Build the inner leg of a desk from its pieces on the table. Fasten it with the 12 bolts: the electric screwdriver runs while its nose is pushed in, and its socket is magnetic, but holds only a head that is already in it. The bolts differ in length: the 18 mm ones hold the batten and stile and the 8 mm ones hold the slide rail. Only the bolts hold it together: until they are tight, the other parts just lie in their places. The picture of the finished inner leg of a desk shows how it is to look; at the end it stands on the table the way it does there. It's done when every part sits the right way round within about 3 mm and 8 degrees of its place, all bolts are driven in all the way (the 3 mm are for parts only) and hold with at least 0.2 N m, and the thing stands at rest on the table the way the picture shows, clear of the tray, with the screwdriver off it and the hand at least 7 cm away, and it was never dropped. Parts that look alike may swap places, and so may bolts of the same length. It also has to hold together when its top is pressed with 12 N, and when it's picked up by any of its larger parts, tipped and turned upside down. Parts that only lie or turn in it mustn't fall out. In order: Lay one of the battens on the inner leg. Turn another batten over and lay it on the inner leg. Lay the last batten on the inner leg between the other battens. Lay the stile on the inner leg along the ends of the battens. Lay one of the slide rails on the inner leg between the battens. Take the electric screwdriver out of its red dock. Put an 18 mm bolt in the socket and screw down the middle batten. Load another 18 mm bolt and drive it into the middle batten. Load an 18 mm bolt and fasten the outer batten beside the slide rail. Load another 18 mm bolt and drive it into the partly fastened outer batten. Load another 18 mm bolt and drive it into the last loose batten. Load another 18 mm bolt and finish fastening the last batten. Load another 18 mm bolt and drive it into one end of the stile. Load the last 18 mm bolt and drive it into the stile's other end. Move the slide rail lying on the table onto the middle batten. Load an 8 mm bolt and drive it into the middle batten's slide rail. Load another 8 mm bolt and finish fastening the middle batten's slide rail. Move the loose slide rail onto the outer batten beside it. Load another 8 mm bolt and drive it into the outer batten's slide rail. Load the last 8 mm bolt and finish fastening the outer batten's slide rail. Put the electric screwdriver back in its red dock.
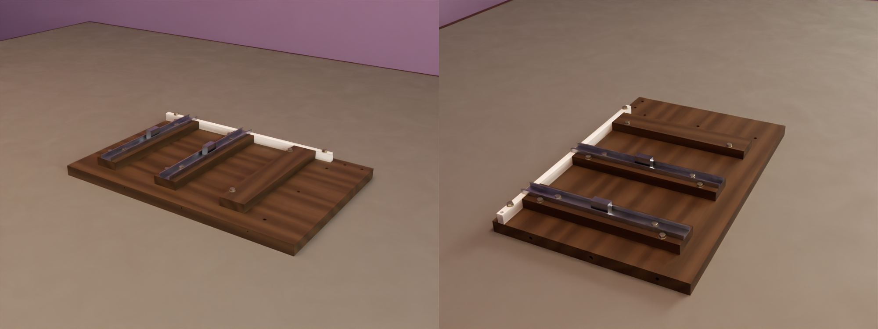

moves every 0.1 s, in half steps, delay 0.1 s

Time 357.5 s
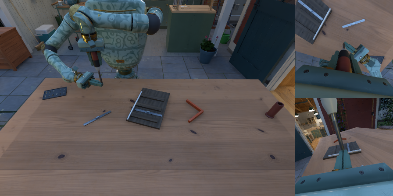C544 R435637419596510473473500404002e335614486 L435603419500600500401500489031e505557436

hold
L502498501
hold
hold
L499496502
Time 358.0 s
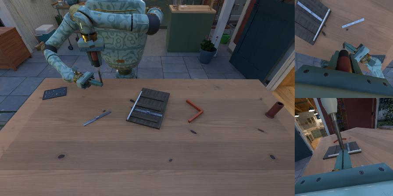C544 R435637419596510473473500404002e335615486 L435603418499600500401499489031e505557436

L499494502
hold
hold
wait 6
L502494501500504500500
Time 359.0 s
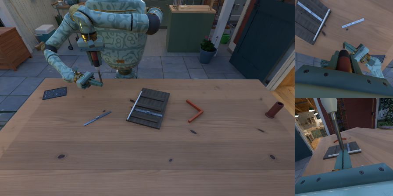C544 R435637419596510473473500404002e335615486 L435602419500600500401500489031e505557436

L508482502500518500500
L513472501500534500500
L516480501500550500500
L517492499500552500500
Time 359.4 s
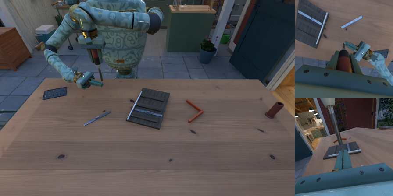C544 R435637419596510473473500404002e335614486 L437599419499600500401499513031e507557436

L510498499500532500500
hold
hold
L501498503500500500500
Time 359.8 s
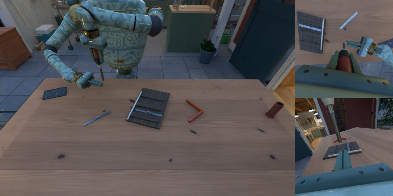C544 R435637419596510473473500404002e335615486 L438599418499600500404499527031e508559435

L502498501
hold
hold
hold
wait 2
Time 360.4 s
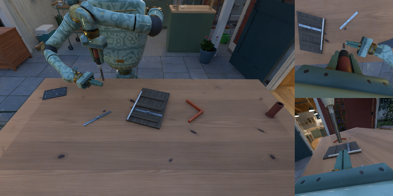C544 R435637419596510473473500404002e335615486 L439599418499600500404499527031e508559435

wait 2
R484500507
R457500516
R429506524498500511500
R409520529494496529500
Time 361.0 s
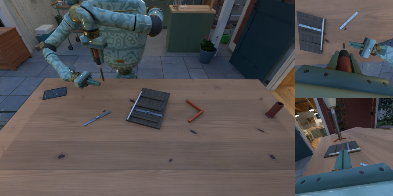C544 R427638422595513472472499404002e330611491 L439599418499600500404499527031e508559435

R403528527490494543500
R405532524490492548500
R407534525490490550500
R402536526490488555500
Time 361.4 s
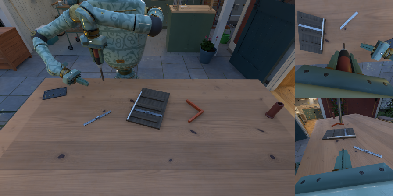C544 R406644427587542475481483403002e319594496 L439599418499600500404499527031e508559435

R396536528491486556500
R393536528493482557500
R394534527496482556500
R400532525496482552500
